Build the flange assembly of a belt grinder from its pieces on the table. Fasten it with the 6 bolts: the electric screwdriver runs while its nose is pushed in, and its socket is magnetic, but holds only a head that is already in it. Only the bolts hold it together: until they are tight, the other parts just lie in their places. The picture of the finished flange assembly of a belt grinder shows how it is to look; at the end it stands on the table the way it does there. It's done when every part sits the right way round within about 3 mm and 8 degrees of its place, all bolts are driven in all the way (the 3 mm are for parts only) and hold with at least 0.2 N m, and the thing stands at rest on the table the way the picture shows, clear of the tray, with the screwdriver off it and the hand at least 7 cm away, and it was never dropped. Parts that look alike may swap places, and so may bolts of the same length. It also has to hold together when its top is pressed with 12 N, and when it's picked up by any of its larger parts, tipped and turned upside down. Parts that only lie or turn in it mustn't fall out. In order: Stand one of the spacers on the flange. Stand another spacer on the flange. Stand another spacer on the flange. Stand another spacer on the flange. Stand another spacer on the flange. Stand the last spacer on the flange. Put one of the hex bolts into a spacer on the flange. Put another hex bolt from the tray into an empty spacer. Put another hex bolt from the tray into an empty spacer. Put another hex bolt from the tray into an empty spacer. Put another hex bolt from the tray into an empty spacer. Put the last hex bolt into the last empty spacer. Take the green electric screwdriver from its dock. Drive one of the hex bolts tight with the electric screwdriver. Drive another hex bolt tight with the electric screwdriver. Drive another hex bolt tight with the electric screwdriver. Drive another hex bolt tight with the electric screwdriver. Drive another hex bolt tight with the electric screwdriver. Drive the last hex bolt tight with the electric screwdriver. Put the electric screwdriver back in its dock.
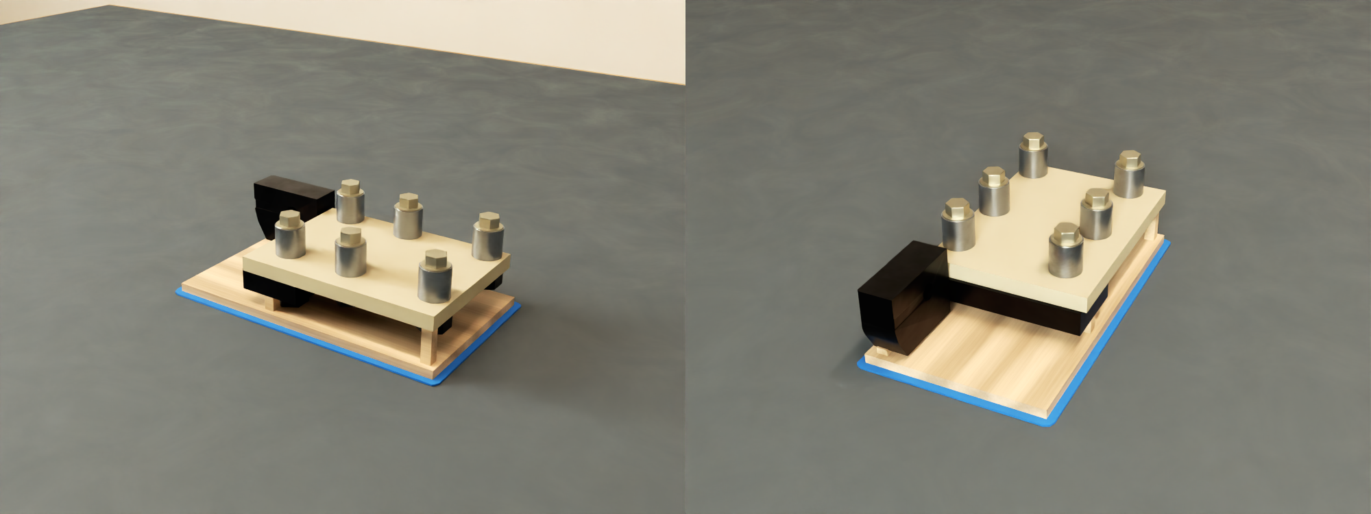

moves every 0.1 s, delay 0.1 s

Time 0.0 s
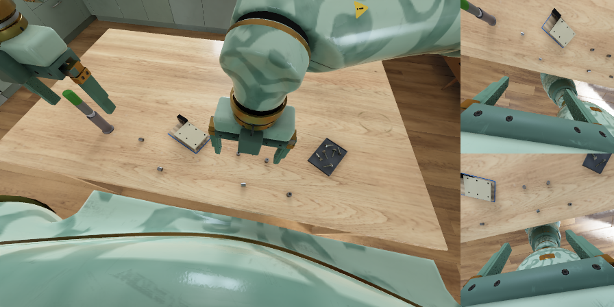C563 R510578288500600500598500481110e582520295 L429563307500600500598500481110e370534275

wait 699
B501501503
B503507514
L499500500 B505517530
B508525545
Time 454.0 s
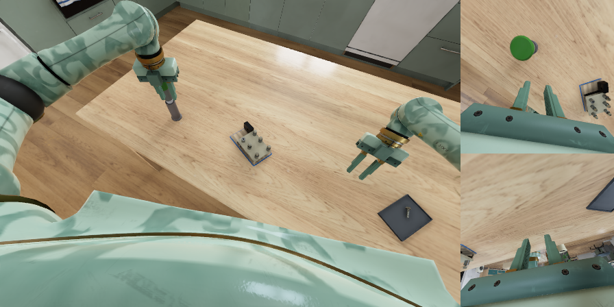C563 R607632295465581453579498438029e625567252 L449606357500600500600500500029e398558305

R542503479501494500500
R543504478501493500500
R542505478501493499500
R542506478502494499500
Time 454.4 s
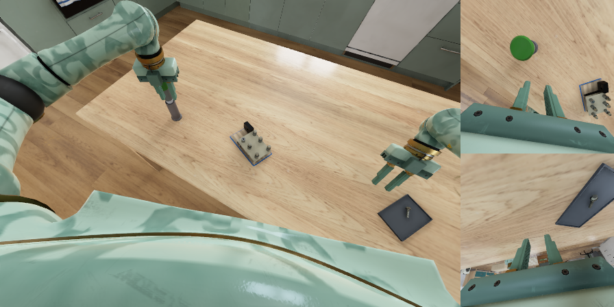C563 R625633285470582452584499446029e629565245 L449606357500600500600500500029e398558305

R543508477502494499500
R543510478502493499500
R541512480502493499500
R532515484501495499500
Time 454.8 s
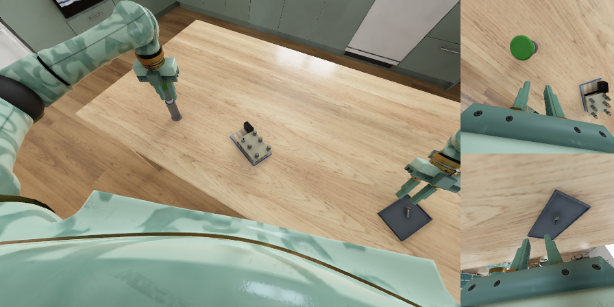C563 R644637276475584452589500454029e630565241 L449606357500600500600500500029e398558305

R522517487501496499500
R512514492
R505508496
R500504499
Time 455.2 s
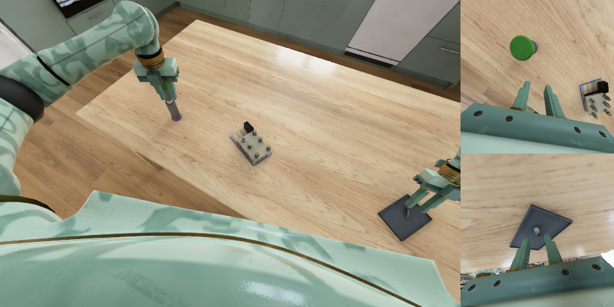C563 R653644270477584451591501459029e628568242 L449606357500600500600500500029e398558305

hold
hold
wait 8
R500500499
R501502499
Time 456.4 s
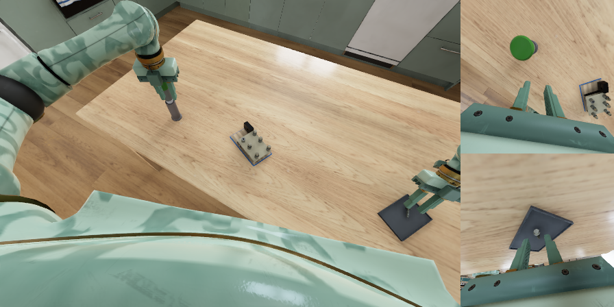C563 R653644270478585452591500459029e628568242 L449606357500600500600500500029e398558305

R501504499
R501506498
R501508498
R500507499
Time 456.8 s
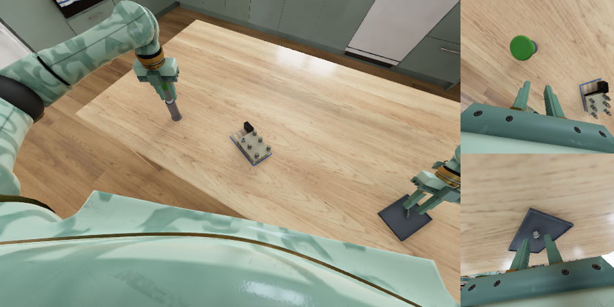C563 R653646270478585451591500459029e627569243 L449606357500600500600500500029e398558305

R499505500
hold
hold
R500499499500500500481
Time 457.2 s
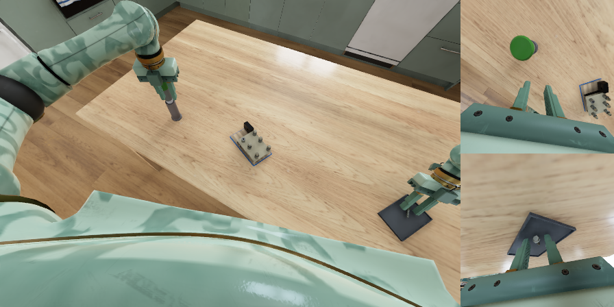C563 R653649270478585451591500459029e626570244 L449606357500600500600500500029e398558305

hold
hold
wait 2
R500500500500500500496
hold
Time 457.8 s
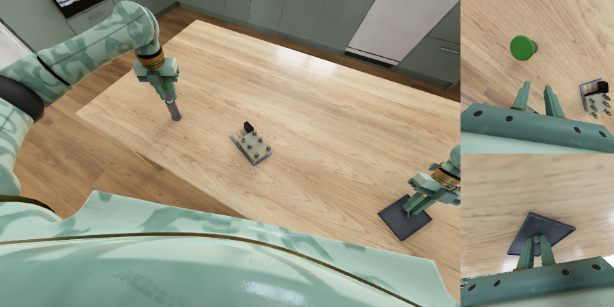C563 R653648270478585451591500459014e626570244 L449606357500600500600500500029e398558305

hold
hold
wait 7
R500499500500500500490
R499495500
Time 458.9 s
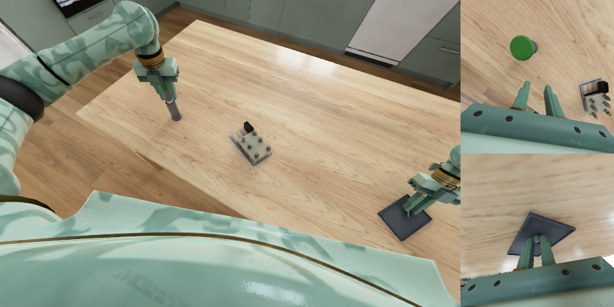C563 R653648270478584451591500459014e626570244 L449606357500600500600500500029e398558305

R497489501501499499500
R492480503504497498500
R485474507506496498500
R475474511508494498500
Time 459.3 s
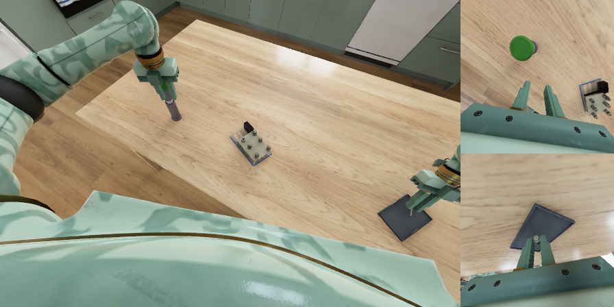C563 R651642271482587454592499462014e630567238 L449606357500600500600500500029e398558305

R466477514510493497500
R459482516511492497500
R456486517512492497500e504493486
R458489518512492498500
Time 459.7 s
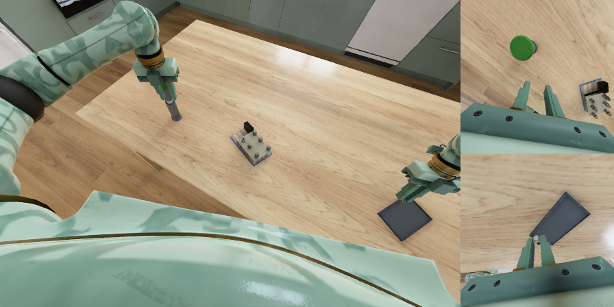C563 R635633278492594467596499473014e635559228 L449606357500600500600500500029e398558305

R459490519512491498500
R457491521513491498500
R455493522513492498500
R456494521513492499500
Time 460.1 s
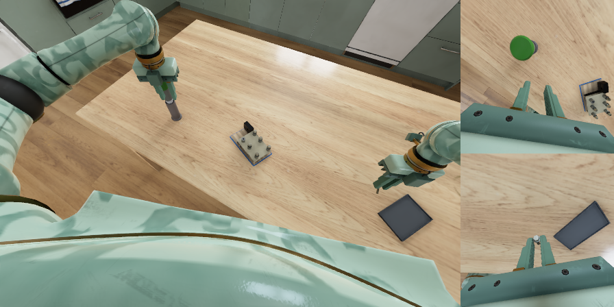C563 R617629287499599485599499485014e635558226 L449606357500600500600500500029e398557305

R457495521513491500500
R457495521512491500500
R456495521512492500500
R456496522513492500500
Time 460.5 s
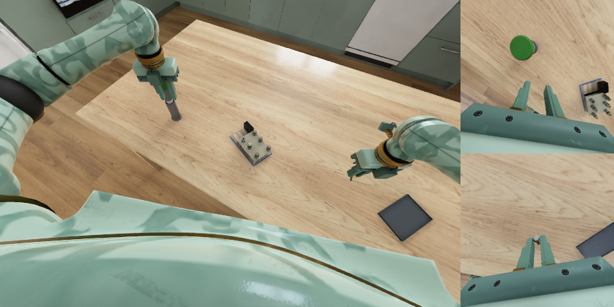C563 R597627296501600503600499498014e633564230 L449606357500600500600500500029e398557305

R456497521513491500500
R455497520513491501500
R454498520513492501500
R456499520513492502500e479526513
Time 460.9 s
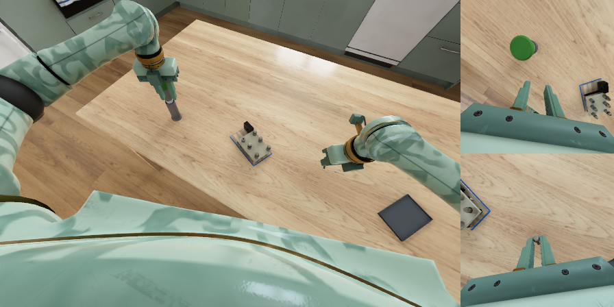C563 R578625306499597523599499511014e627573238 L449606357500600500600500500029e398557305

R457499520513491502500
R456499520513491502500
R455499520513492503500
R455499519512492503500
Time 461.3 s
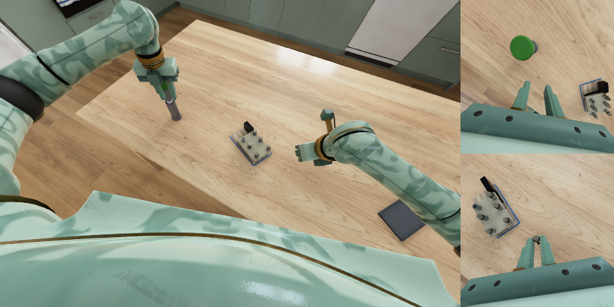C563 R558625315492591540597498524014e617584244 L449606357500600500600500500029e398557305

R455499519512491504500
R457499519513491504500
R457500518513491504500
R457501519512491505500
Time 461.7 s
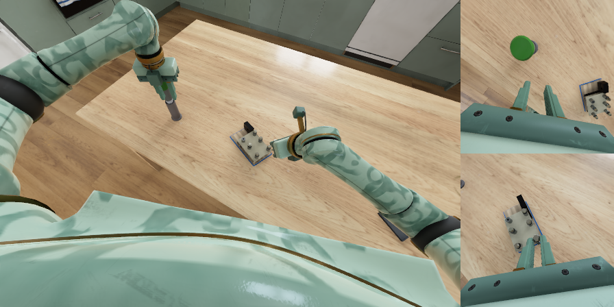C563 R538624324481581555593498536014e606592249 L449606357500600500600500500029e398557305

R457503520511492505500
R460505519511492505500
R466508516510493505500
R477510510507495504500
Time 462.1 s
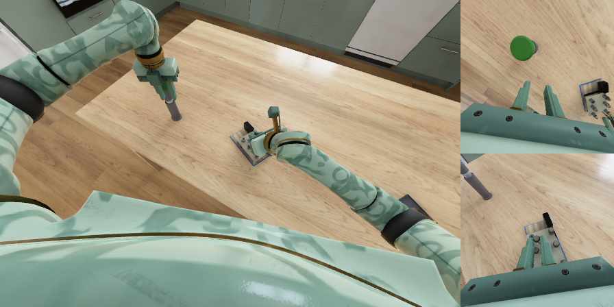C563 R520626332468570564588498547014e595597253 L449606357500600500600500500029e398557305

R487511505504497502500
R496509502
R500506501
R501503500
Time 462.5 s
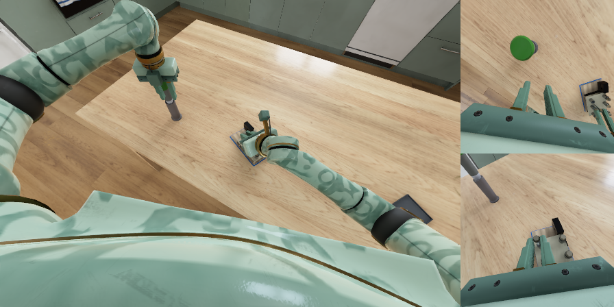C563 R515630335464565567587497550014e591599253 L449606357500600500600500500029e398557305

hold
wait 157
R500500500
R500501500
R500502501
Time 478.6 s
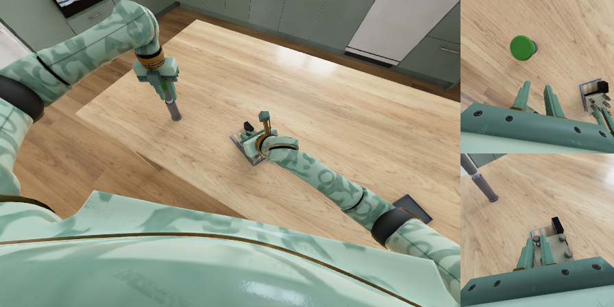C563 R515630335464565566587498550014e591599253 L449606357500600500600500500029e398557305

R501503502
R501503502
R500503500
R500504500
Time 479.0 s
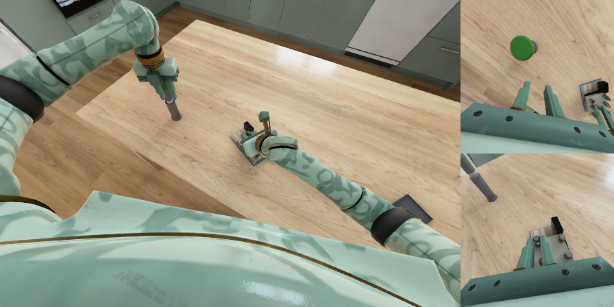C563 R515632336464566566587498550014e591599253 L449606357500600500600500500029e398557305

R500504500
R501504500
R500499500
hold
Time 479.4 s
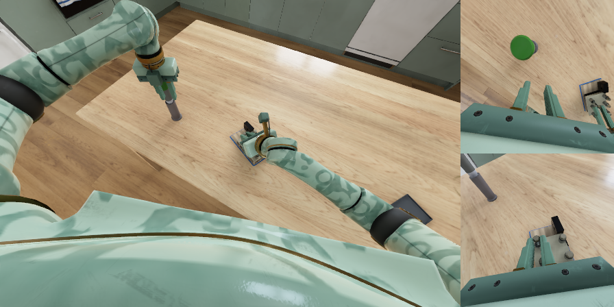C563 R515633336463565567587498550014e591600253 L449606357500600500600500500029e398557305

hold
hold
hold
hold
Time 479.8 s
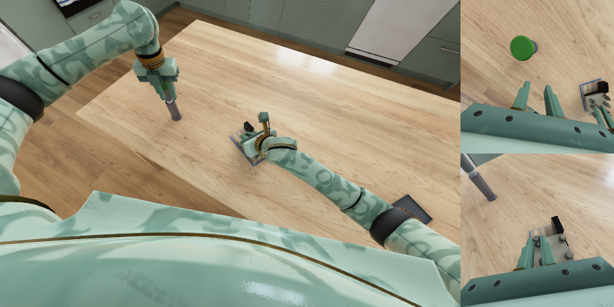C563 R515633336464566566587498550014e591599253 L449606357500600500600500500029e398557305

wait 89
R501499499
hold
R500499499
R499499499
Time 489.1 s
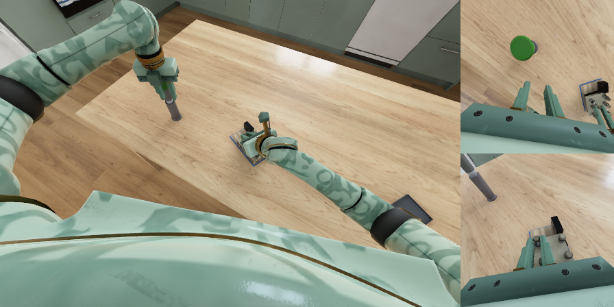C563 R515632336464565566587498550014e591599253 L449606357500600500600500500029e398557305

R499500499
R499501499
R500503499
R500504499
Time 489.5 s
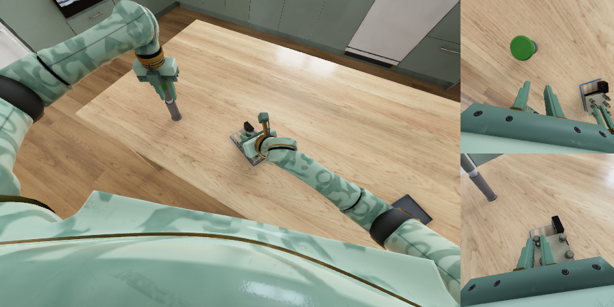C563 R515633336464565566587498550014e591600253 L449606357500600500600500500029e398557305

R500505499
R500505499
R501504500
R501504500
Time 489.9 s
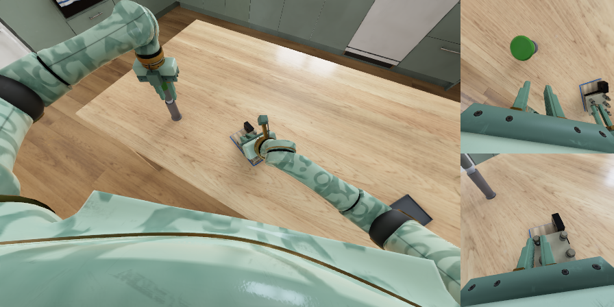C563 R515635335464565566587498550014e590600252 L449606357500600500600500500029e398557305

R501505500
R500504500
R499503500
R500502499
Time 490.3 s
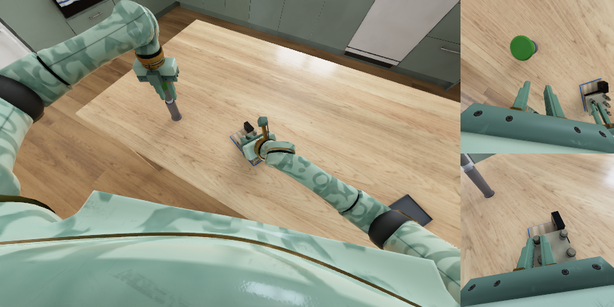C563 R515637336464565566587497550014e590600252 L449606357500600500600500500029e398557305

R500501499
R500500500500500500515
R500500500500500500510
hold
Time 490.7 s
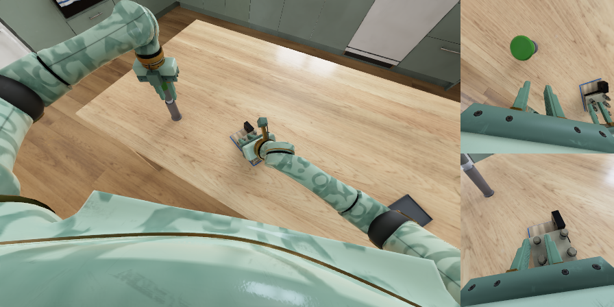C563 R515638336464565566587498550029e590600252 L449606357500600500600500500029e398557305

hold
hold
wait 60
R500499499 L500499500500500500504
R500496500 L499494501
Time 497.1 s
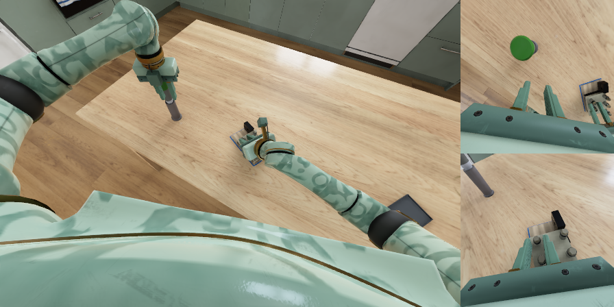C563 R515638335464565566587498550024e590600252 L449606357500600500600500500029e398557305

R502492500 L499487503500500500515
R507486498498500499500 L495478509
R514480495495500497500 L491472516500500500506
R525480491491500495500 L486472523
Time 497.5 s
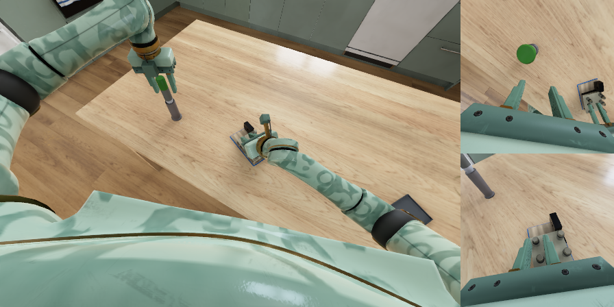C563 R517633335465567565587498550024e592600252 L447599360500600500600500500054e399554306

R536483488489500494500 L483476527
R542487487488500494500e531477504 L485485525
R544490485487500493500 L489495519
R546492485486500493500 L493501511
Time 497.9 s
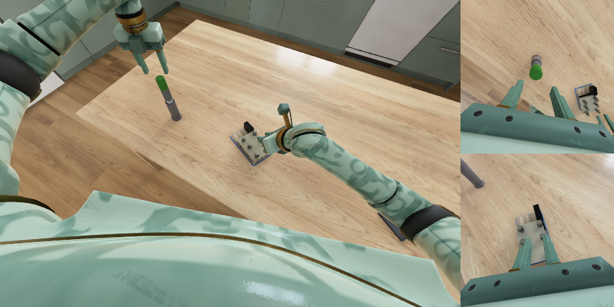C563 R533627330471580553587498550024e602592254 L441591371500600499600500500054e402549310

R546494485486500493500 L497505503
R547495485487500493500 L499504500
R547494486487500493500
R549494486486500493500
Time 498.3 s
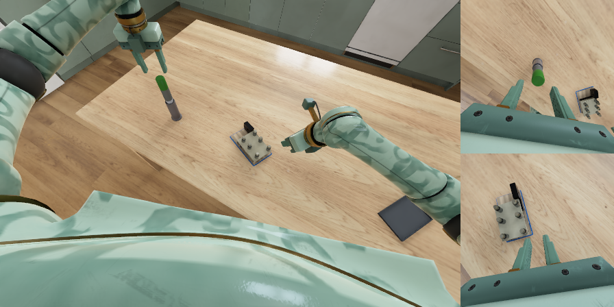C563 R553624323480591536587499550024e615582253 L439592373500600500600500500054e404550311

R548497486486500493500
R548499486487500493500
R548500486487500493500
R546500486487501493500
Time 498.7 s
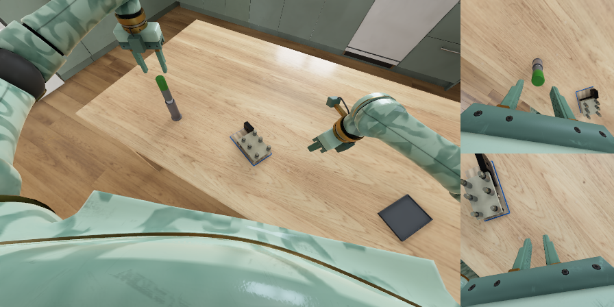C563 R574623317490598518587500550024e623571250 L439592373500600500600500500054e404550311

R544500486487501493500
R534501489490500494500
R522501492494500496500
R512501495496500498500
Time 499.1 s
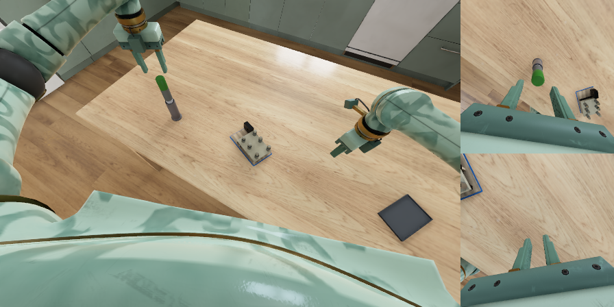C563 R591623312499600502587500550024e627565248 L439592373500600500600500500054e404550311

hold
hold
hold
hold
hold
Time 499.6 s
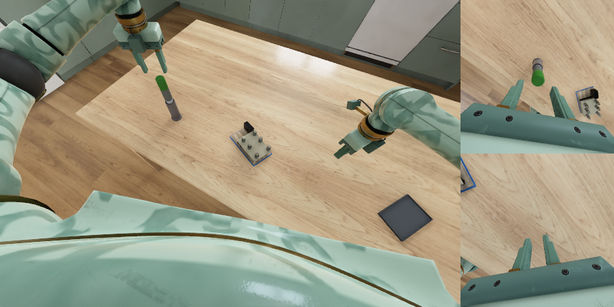C563 R593624311500600499587501550024e628565248 L439592373500600500600500500054e404550311

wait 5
L500502500
L500507501
L501514501499501500500
L501522501
L501527500
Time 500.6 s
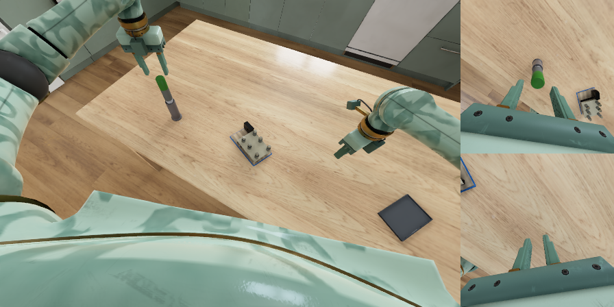C563 R593624311500600499587500550024e628565248 L440596373500600499600500499054e405551311

L501530500
L501530500
L501528500
L501522500
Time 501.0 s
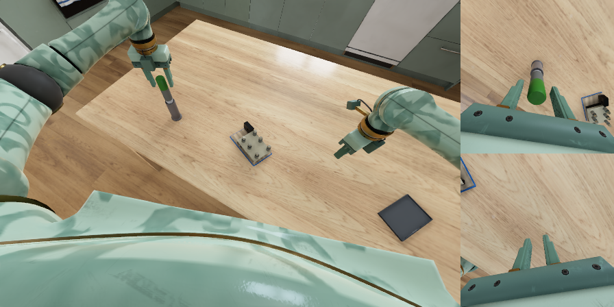C563 R593624311500600499587501550024e628565248 L440609374500600498600500499054e406557310

L500514500
L499507499
L499502499
hold
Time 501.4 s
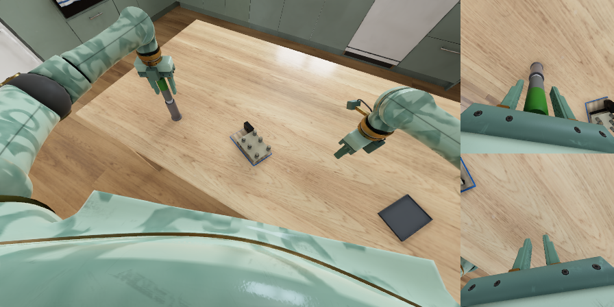C563 R593624311500600499587501550024e628565248 L440616374500600499600500499054e407561309

hold
L500500500500500500460
L500500499500500500460
L500499499500500500461
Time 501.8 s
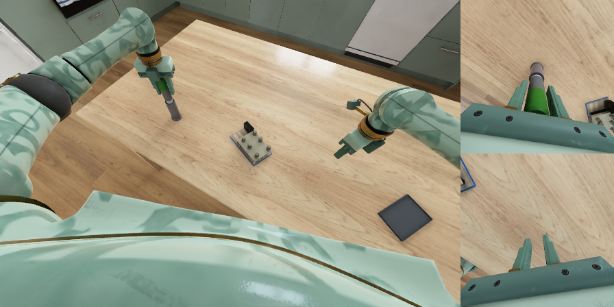C563 R593624311500600499587501550024e628565248 L440616374499600499600501499031e407561309

L501499499500500500500
hold
hold
hold
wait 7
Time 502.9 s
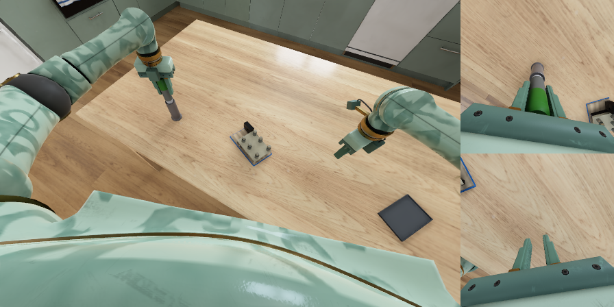C563 R593624311500600499587501550024e628565248 L440616374499600499600501499031e407561309

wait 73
L501494499
L500486499
L500474500
L500464500
L500461499
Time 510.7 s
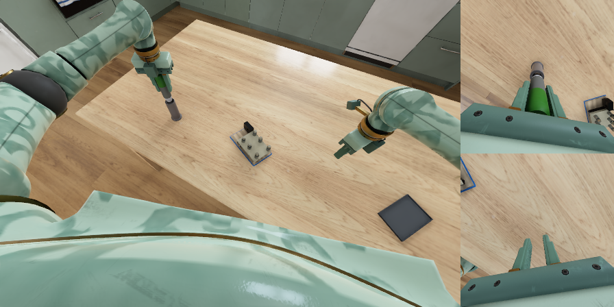C563 R593624311500600499587501550024e628565248 L440610374500600499600500499031e406558310

L501461498
L506464496
L513469493
L524478488
